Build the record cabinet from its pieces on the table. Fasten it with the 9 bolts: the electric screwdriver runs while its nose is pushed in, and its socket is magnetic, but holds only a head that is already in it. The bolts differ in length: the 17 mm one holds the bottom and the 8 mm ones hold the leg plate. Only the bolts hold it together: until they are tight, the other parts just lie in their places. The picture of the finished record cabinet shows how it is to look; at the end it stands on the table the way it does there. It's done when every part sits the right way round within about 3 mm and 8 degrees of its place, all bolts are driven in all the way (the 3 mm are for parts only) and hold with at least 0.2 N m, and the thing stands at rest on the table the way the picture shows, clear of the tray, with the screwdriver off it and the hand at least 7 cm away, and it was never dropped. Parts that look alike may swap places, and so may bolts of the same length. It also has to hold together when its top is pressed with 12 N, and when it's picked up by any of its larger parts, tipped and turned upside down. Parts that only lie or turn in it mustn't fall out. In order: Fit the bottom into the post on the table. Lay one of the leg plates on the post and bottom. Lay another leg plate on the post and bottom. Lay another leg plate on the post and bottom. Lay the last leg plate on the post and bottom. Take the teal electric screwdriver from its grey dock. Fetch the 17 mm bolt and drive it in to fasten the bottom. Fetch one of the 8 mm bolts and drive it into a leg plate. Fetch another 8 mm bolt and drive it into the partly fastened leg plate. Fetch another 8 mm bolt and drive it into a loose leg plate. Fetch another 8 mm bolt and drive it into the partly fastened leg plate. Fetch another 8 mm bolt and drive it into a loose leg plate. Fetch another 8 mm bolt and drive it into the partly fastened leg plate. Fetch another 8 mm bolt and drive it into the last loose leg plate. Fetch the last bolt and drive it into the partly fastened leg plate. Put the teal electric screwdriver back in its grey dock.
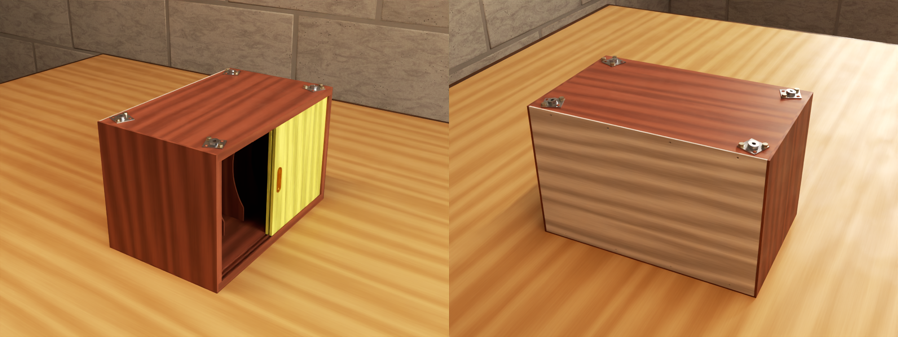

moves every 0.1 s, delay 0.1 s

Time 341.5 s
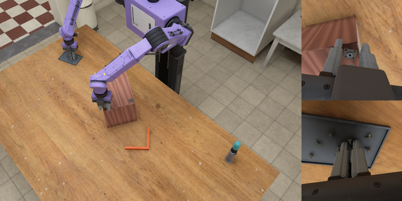C554 R361839587499599485600500492008e395734652 L438795449500600500401500511035e505695472

L500482500
L500485500
hold
hold
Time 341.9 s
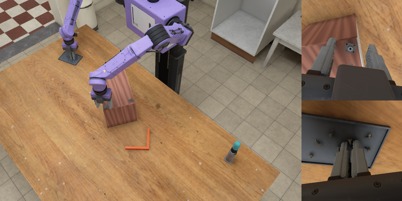C554 R361839587499599485600500492008e395734652 L438789449500600500401500511056e507692473

hold
hold
hold
hold
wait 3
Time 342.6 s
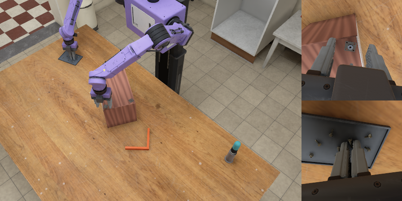C554 R361839587499599485600500492008e395734652 L438788449500600500401500511056e507691473

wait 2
Le509508488
Le516517478
Le521525471
Le522530471
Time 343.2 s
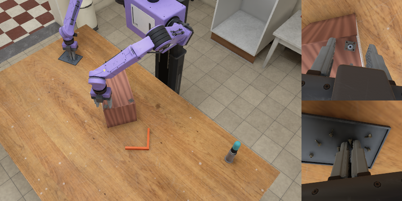C554 R361839587499599485600500492008e395733652 L438788449500600500401500511056e509693470

L500500499e520533473
Le519536476
Le517537478
Le515539481
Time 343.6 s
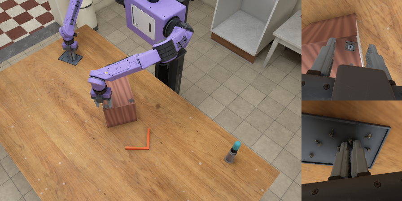C554 R361839587499599485600500492008e395733652 L438788449500600500401500511056e516704461

Le513540484
Le511541487
L500500499e509539490
hold
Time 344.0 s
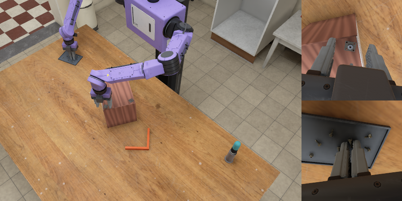C554 R361839587499599485600500492008e396734652 L438788449500600500401500511056e520717455

hold
hold
L500500500
hold
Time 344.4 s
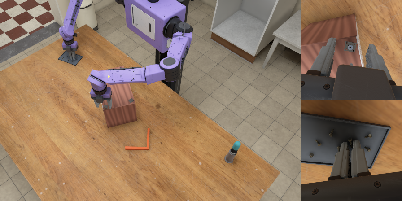C554 R361839587499599485600500492008e395733652 L438788449500600500401500511056e521723454

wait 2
L502498499
L504495497
L512492492e513500497
L522488485
L535486477
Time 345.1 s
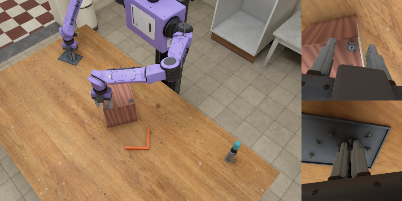C554 R361839587499599485600500492008e395733652 L439787448500600500401500511056e523722454

L546485470e545498493
Re499499499 L554488466
L558490464
L559493464
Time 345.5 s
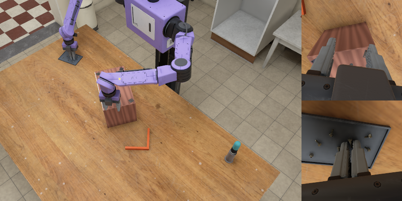C554 R361839587499599485600500492008e395733652 L452782439500600500401500511056e536722452

L559493465
R500500500 L560495466500499500500
L561496467500498500500
L563497468500495499500
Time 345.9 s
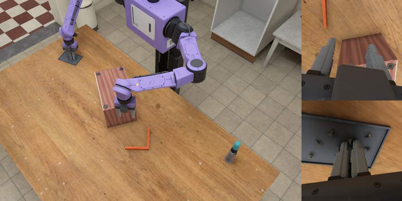C554 R361839587499599485600500492008e395733652 L472780428500600500401500510056e552723452

L564497469500492499500
L565496470500488499500
L566497472500486499500
L566497474500485499500
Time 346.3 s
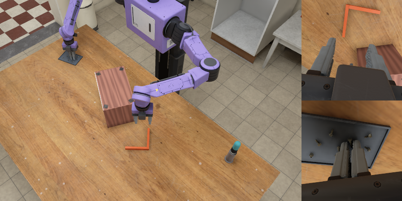C554 R361839587499599485600500492008e395733652 L495779416500600499400500501056e571726458

L567497475500484500500
L567498476500484500500
L568499478500484500500
L569500480500484499500
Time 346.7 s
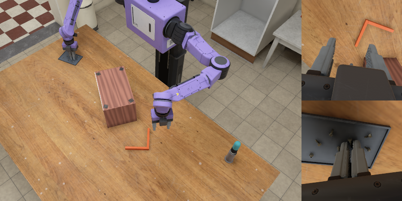C554 R361839587499599485600500492008e395733652 L517778408499600499401499483056e582730464

L569499482500484499500
L569499484500484499500e523508519
Re500500500 L568499486500484499500
L569499488500484499500e519506518
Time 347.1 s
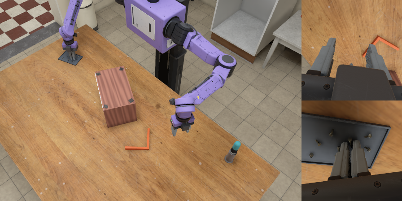C554 R361839587499599485600500492008e395733652 L537778403500600500405499468056e588733469

L570501490500483500500
L571501491500483500500
L571502492500482500500
L571503493500481499500
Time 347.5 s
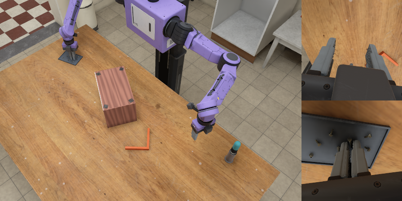C554 R361839587499599485600500492008e395733652 L560778399499600500413499451056e594735475

L570504494500480499500
L569505495500479499500
L569506497500477499500
L565508498500477500500
